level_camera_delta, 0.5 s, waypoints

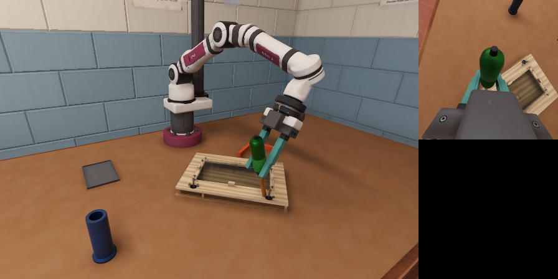R 117 279 469, -41 88 -23, -62 -8 78, 32. Camera 426, 1 40 91, 100 -2 0

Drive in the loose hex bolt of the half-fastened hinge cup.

R500492499499501500468
